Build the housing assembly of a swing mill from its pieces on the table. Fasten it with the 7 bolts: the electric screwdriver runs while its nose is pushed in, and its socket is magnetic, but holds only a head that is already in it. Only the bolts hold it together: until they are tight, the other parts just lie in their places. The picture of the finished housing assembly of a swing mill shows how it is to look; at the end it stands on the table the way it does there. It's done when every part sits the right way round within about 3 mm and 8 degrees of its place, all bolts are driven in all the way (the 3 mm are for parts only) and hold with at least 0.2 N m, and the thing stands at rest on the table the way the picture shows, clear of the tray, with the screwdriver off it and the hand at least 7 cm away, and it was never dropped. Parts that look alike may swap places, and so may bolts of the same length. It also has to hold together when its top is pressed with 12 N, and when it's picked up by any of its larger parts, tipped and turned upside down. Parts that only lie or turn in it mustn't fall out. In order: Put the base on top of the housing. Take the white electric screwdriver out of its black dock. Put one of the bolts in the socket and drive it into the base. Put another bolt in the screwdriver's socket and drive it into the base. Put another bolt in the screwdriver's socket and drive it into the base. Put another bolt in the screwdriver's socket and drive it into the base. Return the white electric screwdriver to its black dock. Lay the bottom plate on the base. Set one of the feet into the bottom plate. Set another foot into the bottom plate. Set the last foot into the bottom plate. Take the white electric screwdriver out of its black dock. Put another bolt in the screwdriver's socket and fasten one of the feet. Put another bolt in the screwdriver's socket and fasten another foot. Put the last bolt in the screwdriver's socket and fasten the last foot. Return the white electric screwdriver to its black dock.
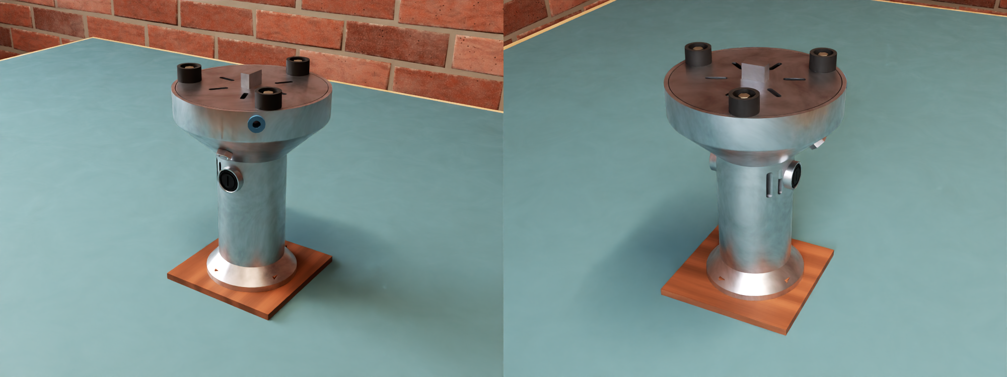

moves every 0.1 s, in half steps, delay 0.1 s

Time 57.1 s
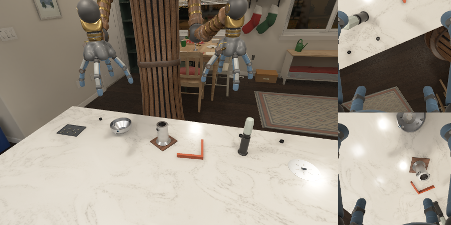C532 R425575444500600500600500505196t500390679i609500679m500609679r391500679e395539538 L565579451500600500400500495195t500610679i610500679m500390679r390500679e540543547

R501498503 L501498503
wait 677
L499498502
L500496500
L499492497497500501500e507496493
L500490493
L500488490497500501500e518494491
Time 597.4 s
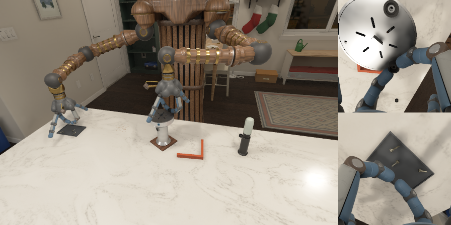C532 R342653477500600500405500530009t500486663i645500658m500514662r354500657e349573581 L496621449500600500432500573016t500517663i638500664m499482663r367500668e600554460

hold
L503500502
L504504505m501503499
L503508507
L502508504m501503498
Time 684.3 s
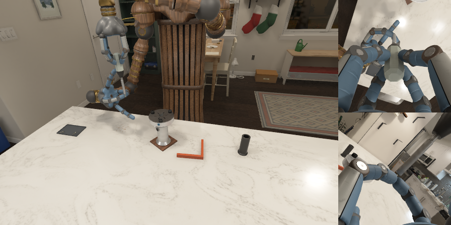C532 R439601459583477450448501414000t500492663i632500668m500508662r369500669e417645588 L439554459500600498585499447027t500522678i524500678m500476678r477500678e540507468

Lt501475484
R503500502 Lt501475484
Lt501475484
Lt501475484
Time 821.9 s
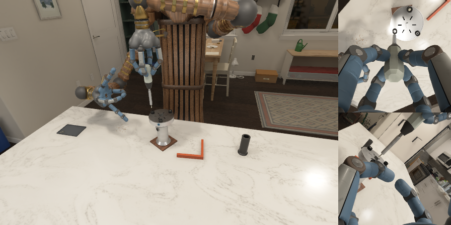C532 R435603460593497463463499407009t500486663i643500660m500514663r357500660e397635584 L473568449500600499598500482027t500522678i524499677m500475678r477500678e575513460

R493502507507486515500 L503516502
R497500505505490511500e463472484 L503502502
hold
R501496503
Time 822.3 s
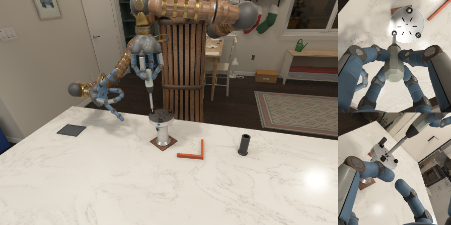C532 R433604461596508472472500404009t500486663i643500660m500514663r357500660e386626579 L473572449500600499598500481027t500522678i524499677m500475678r477500678e577516459

hold
hold
hold
hold
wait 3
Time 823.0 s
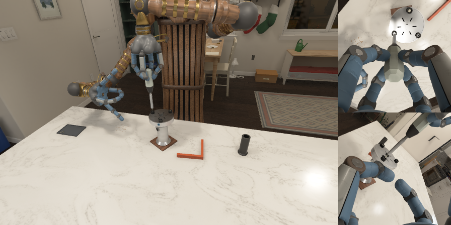C532 R433604461596508472472500404009t500486663i643500660m500514663r357500660e385626579 L473572449500600499598500481027t500522678i524499677m500475678r477500678e577516459

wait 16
Li469500480
hold
hold
hold
hold
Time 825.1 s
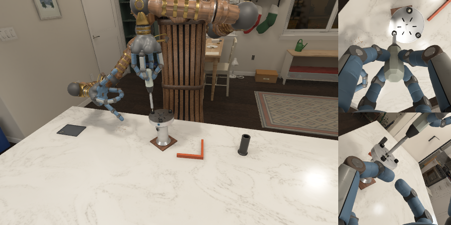C532 R433604461596508472472500404009t500486663i643500660m500514663r357500660e385626579 L473572449500600499598500481027t500522678i524499677m500475678r477500678e576516459

hold
Lm500534478
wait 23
Lm499534478
hold
hold
hold
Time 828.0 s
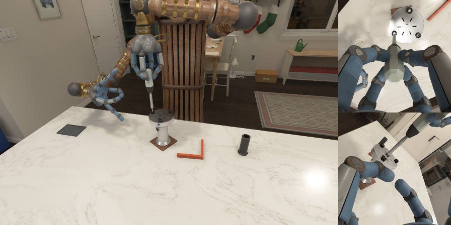C532 R433604461596508472472500404009t500486663i643500660m500514663r357500660e385626579 L473572449500600499598500481027t500522678i523499677m499476678r477501678e576516459

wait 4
L503498502m501534477
L503500502
L503502502
L503502502m500534478
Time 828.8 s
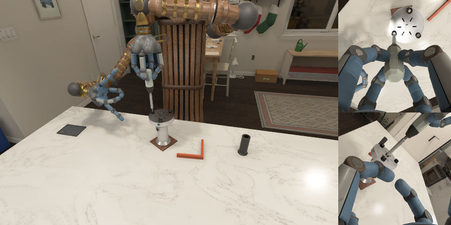C532 R433604461596508472472500404009t500486663i643500660m500514663r357500660e385626579 L474572449500600499598500481027t500522678i524499677m499476678r477501678e577516459

L503502502
hold
hold
hold
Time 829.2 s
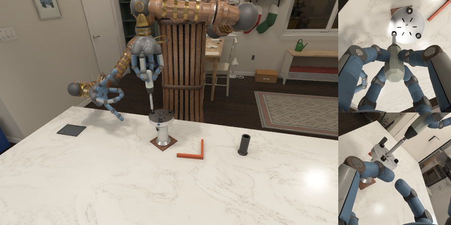C532 R433604461596508472472500404009t500486663i643500660m500514663r357500660e385626579 L474573449500600499598500481027t500522678i524499677m499476678r477501678e577517459

hold
hold
hold
hold
hold
hold
Lm501534478
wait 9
Lr530499481
Li469501480
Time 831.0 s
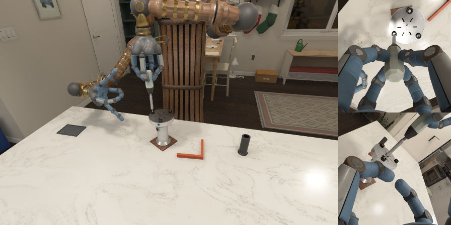C532 R433604461596508472472500404009t500486663i643500660m500514663r357500660e385626579 L474573449500600499598500481027t500522678i524499677m499476678r477501678e577517459

hold
hold
Lm500534478r530500481
hold
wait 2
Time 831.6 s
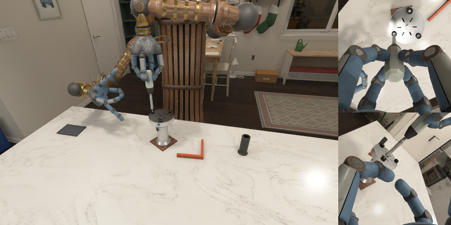C532 R433604461596508472472500404009t500486663i643500660m500514663r357500660e385626579 L474573449500600499598500481027t500522678i524500677m500476678r477500678e577517459

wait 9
Li469500481
hold
hold
hold
hold
hold
hold
hold
hold
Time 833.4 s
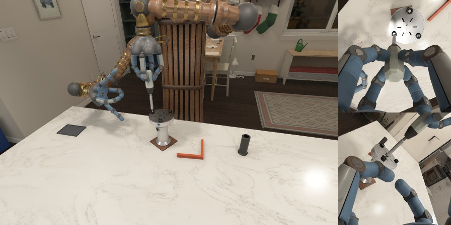C532 R433604461596508472472500404009t500486663i643500660m500514663r357500660e385626579 L474573449500600499598500481027t500522678i524500677m500476678r477500678e577517459

hold
hold
hold
hold
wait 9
